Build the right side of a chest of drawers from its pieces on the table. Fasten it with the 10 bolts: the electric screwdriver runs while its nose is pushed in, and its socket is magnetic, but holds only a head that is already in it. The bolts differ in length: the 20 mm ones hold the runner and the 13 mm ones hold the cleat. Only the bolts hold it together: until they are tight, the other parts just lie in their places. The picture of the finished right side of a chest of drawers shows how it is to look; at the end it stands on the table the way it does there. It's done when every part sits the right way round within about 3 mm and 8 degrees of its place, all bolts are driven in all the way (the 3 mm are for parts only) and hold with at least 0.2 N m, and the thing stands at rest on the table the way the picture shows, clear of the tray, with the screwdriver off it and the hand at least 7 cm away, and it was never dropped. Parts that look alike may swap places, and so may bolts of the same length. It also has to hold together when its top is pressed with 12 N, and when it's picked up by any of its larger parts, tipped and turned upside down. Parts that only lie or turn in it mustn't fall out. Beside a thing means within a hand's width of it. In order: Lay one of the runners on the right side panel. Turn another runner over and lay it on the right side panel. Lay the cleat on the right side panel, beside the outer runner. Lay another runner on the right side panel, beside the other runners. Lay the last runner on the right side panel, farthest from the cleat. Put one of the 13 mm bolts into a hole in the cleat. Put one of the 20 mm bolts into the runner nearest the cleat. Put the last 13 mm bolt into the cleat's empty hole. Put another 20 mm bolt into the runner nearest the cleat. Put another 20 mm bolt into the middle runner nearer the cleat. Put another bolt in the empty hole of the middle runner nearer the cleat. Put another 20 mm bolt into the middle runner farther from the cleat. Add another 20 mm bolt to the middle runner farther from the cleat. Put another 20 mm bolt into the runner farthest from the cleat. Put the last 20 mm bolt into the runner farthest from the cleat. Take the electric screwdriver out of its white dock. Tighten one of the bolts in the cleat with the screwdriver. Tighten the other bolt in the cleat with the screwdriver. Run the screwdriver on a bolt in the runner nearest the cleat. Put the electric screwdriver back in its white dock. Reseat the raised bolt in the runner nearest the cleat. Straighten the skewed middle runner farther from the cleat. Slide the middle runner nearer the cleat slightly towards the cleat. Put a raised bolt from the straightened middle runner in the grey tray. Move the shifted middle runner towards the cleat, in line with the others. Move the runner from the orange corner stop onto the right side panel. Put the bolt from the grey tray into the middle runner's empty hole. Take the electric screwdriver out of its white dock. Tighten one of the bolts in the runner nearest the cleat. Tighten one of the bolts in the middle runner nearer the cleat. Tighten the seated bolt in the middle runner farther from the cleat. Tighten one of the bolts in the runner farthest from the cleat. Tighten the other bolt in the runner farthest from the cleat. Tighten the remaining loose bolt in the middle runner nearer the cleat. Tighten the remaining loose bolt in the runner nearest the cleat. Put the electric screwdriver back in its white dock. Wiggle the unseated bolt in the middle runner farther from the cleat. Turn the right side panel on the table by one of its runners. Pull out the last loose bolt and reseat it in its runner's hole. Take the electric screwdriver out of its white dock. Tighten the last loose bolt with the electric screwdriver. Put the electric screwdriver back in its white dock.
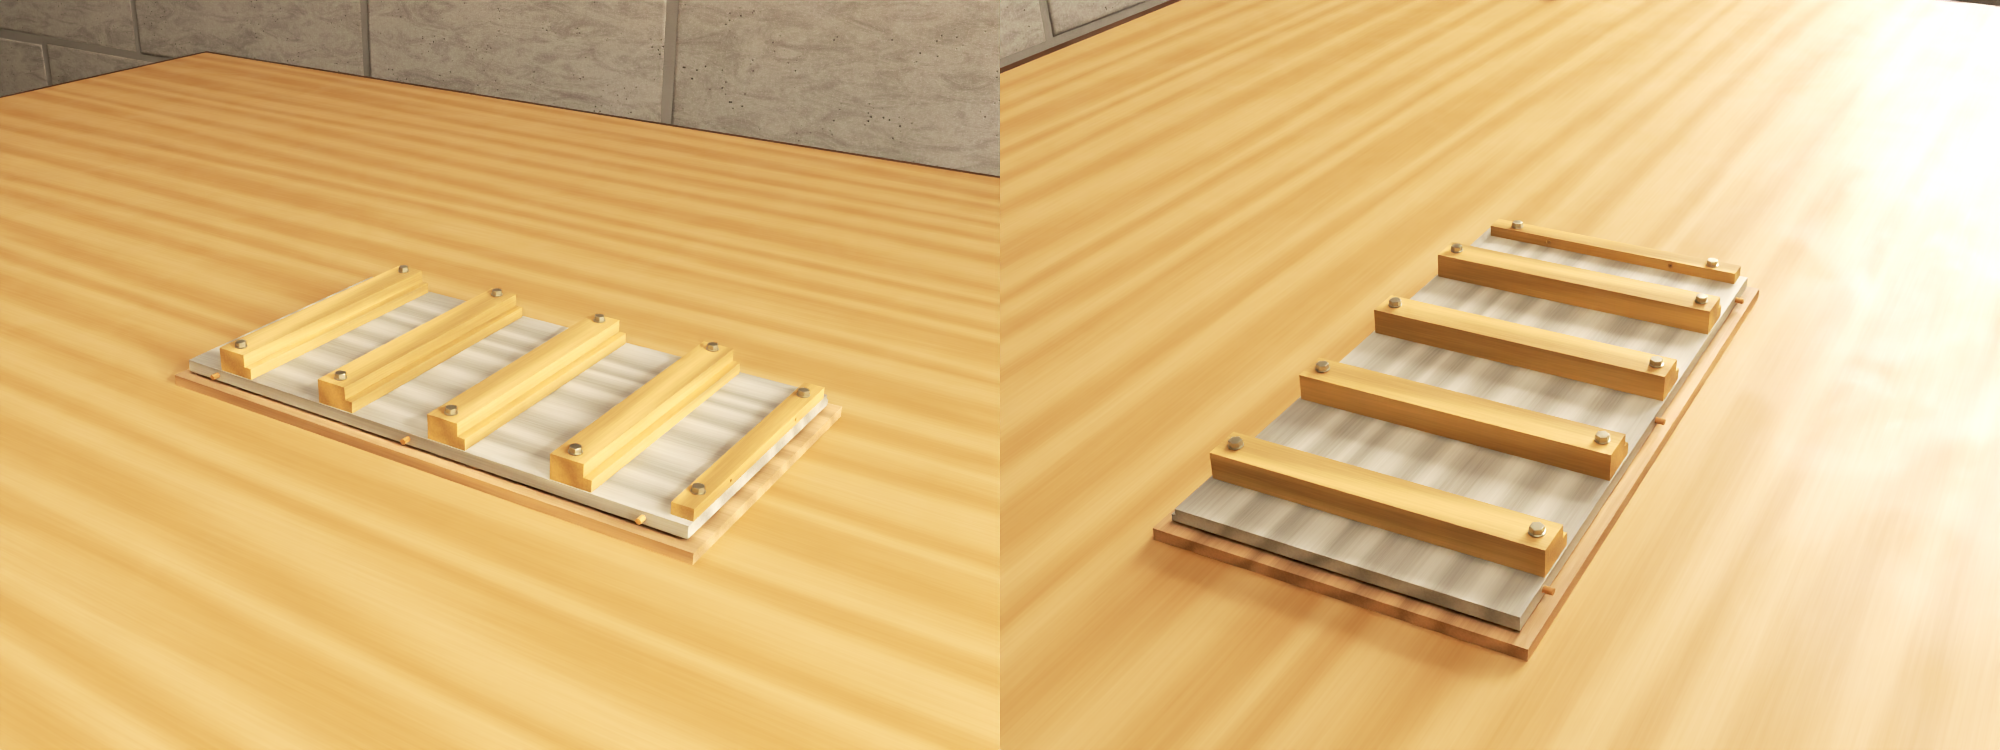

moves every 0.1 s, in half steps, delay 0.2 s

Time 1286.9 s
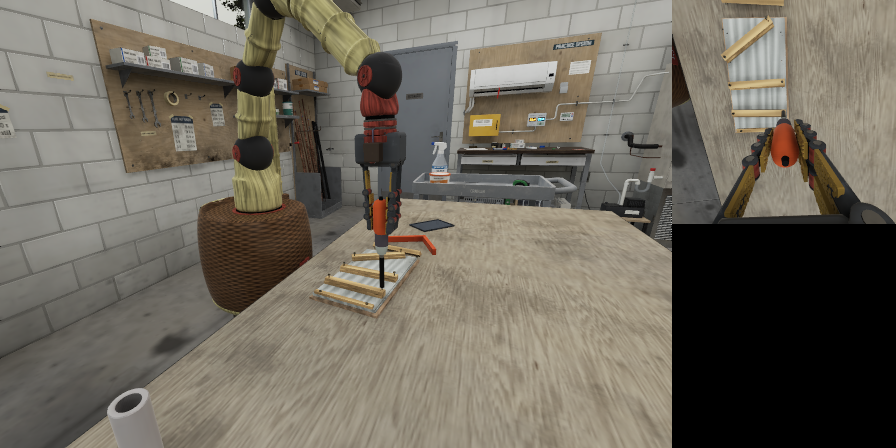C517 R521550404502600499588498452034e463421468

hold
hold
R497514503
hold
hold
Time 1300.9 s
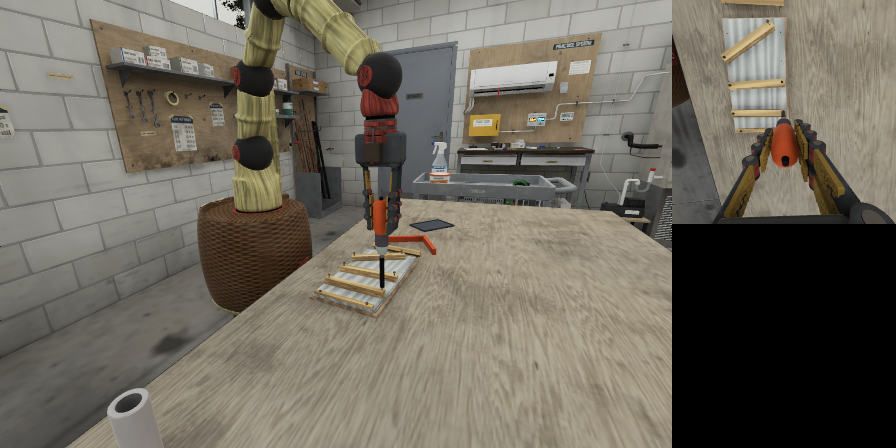C517 R521550404502600499588498452034e463421468

hold
hold
hold
hold
hold
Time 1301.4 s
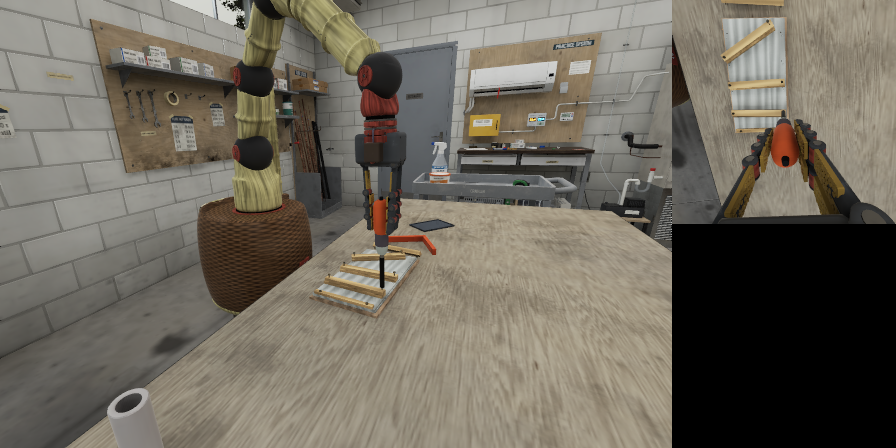C517 R521550404502600499588497452034e463421468

hold
hold
hold
hold
hold
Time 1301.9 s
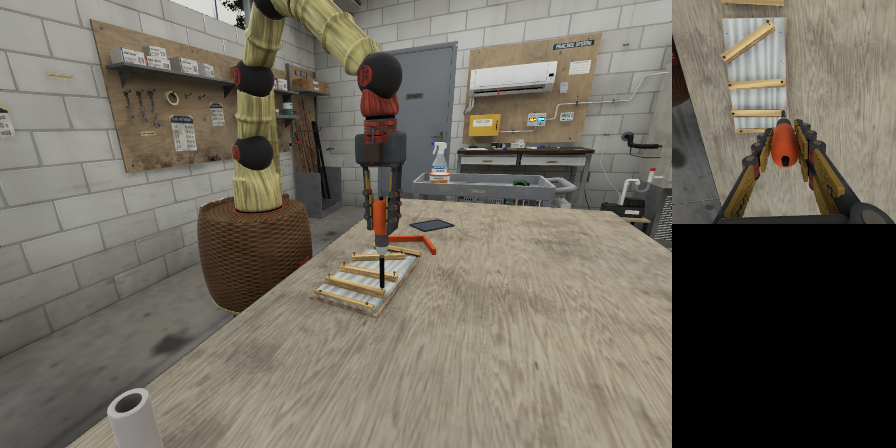C517 R521550404502600499588497452034e463421468

hold
hold
hold
hold
hold
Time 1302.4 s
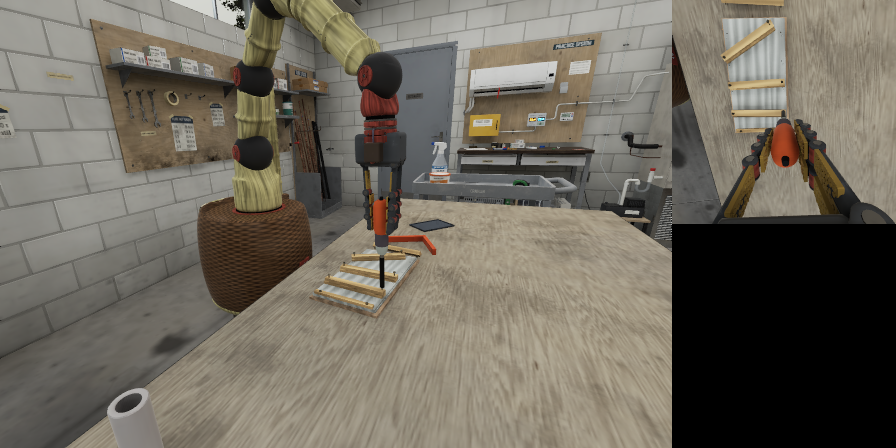C517 R521550404502600499588497452034e463421468

hold
hold
hold
hold
hold
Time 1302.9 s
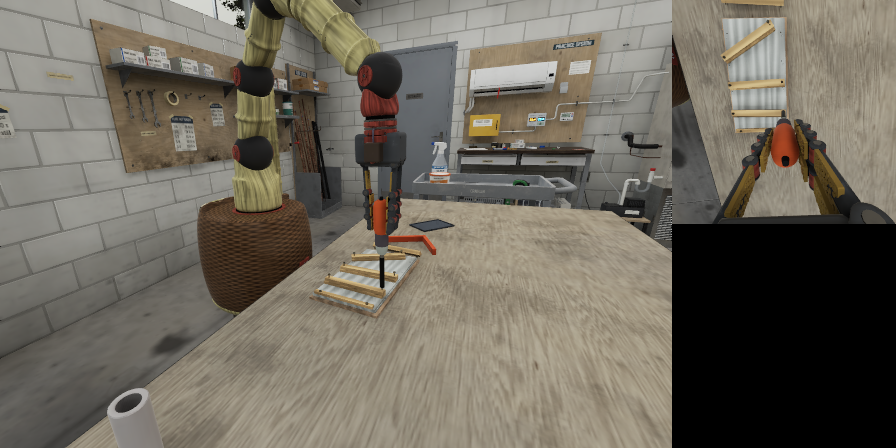C517 R521550404502600499588497452034e463421468

hold
hold
hold
hold
hold
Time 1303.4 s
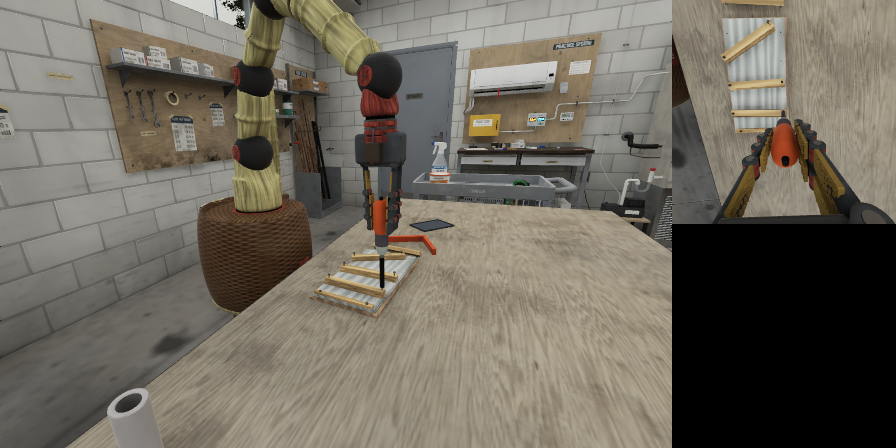C517 R521550404502600499588497452034e463421468

hold
hold
hold
hold
hold
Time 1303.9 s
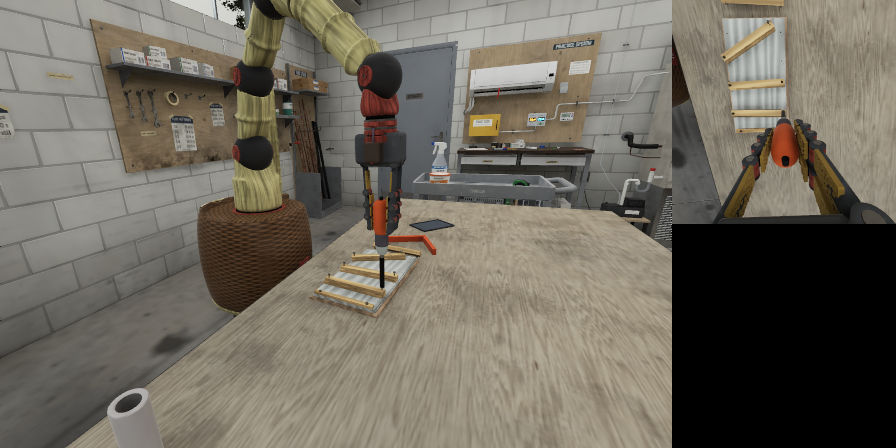C517 R521550404502600499588497452034e463421468

hold
hold
hold
hold
hold
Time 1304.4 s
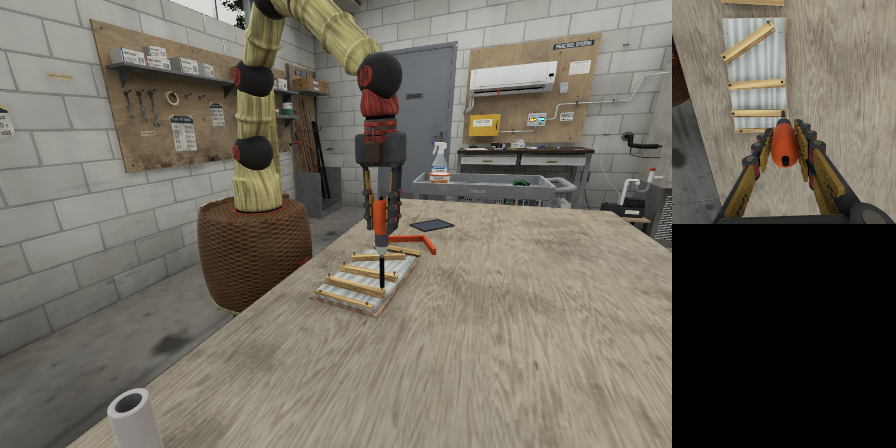C517 R521550404502600499588497452034e463421468

hold
hold
hold
hold
hold
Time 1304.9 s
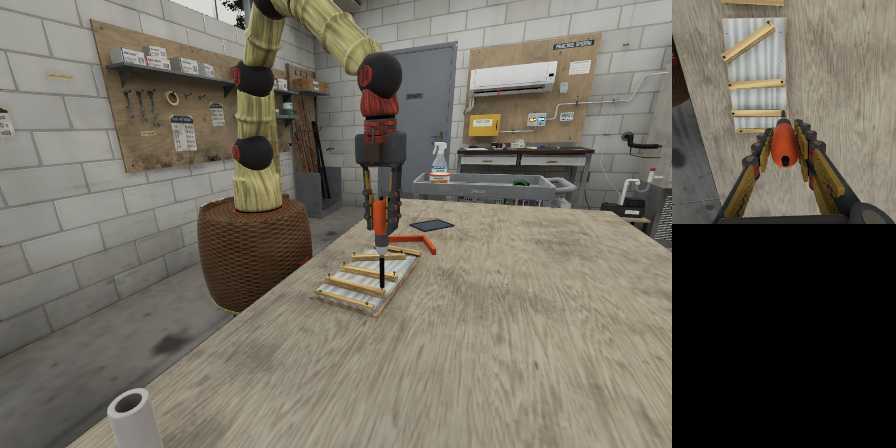C517 R521550404502600499588497452034e463421468

hold
hold
hold
hold
hold
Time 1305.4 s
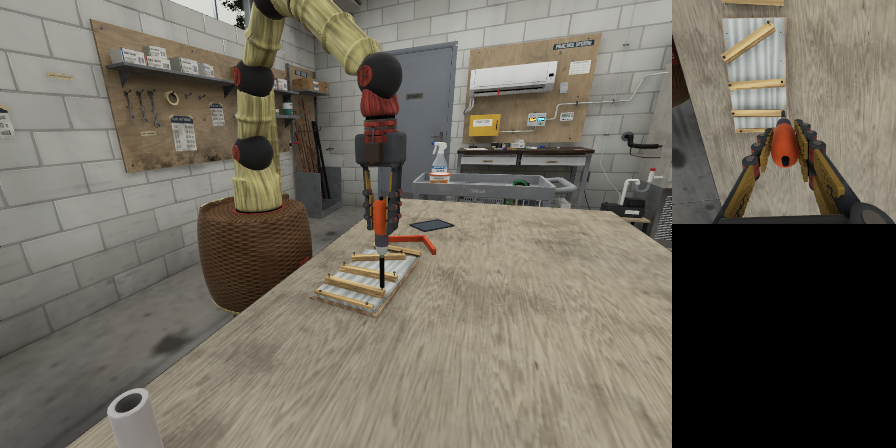C517 R521550404502600499588497452034e463421468

hold
hold
hold
hold
hold
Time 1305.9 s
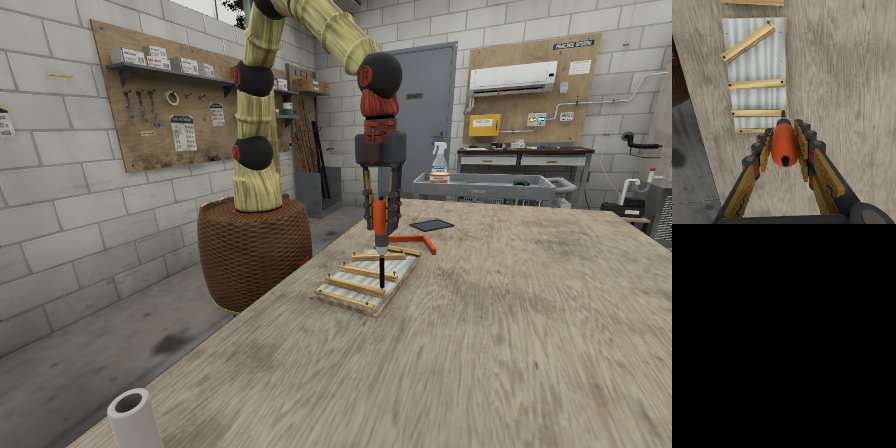C517 R521550404502600499588497452034e463421468

hold
hold
hold
R497516503
R497514503
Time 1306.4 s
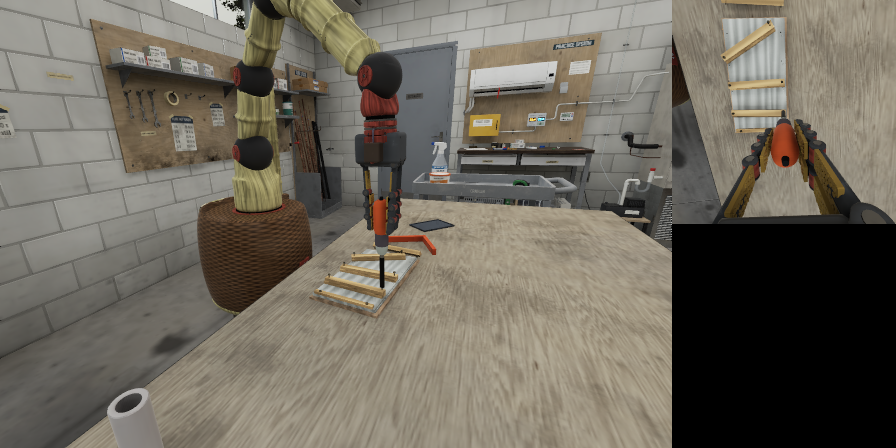C517 R521550404502600499588497452034e463421468

R497512503
R497510503
R497508503
R497506503
R497504503
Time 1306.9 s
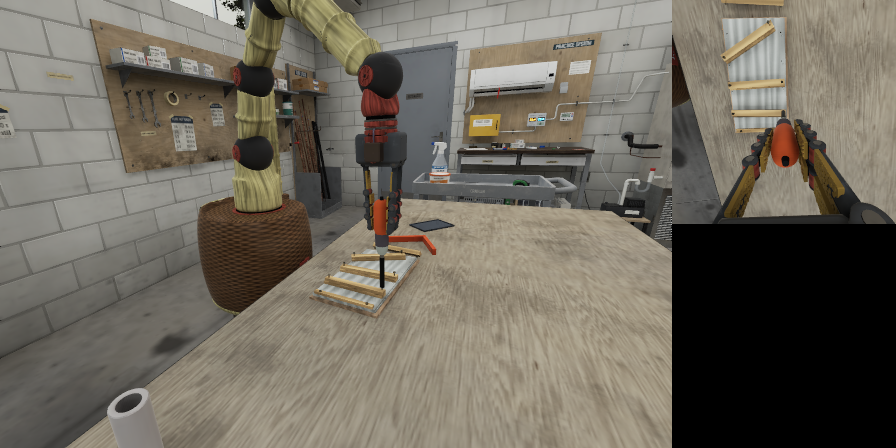C517 R521550404502600499588498452034e463421468

R495502502
R495500502
R495498502
R497498503
R497498503
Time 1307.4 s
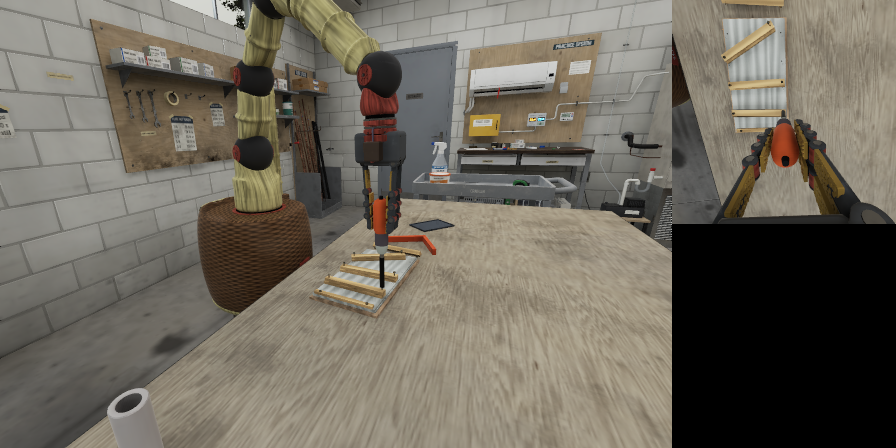C517 R521549404503600499588497452034e462420469

R497498503
hold
hold
hold
hold
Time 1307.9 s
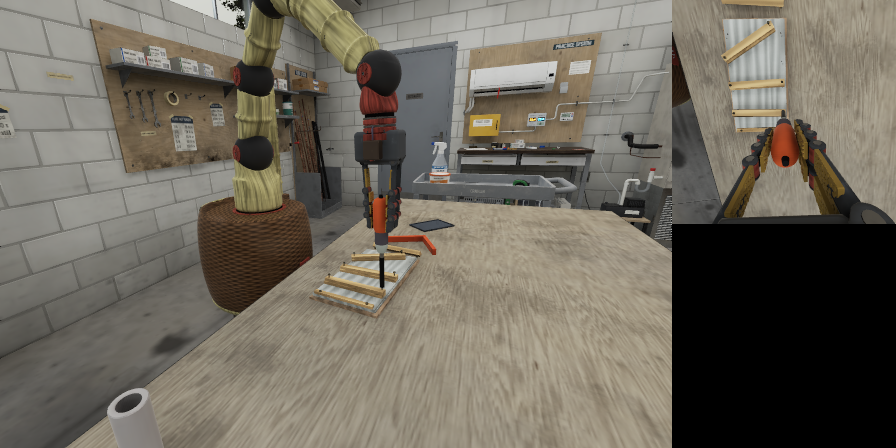C517 R521549404503600499588497452034e462420469

hold
hold
hold
hold
hold
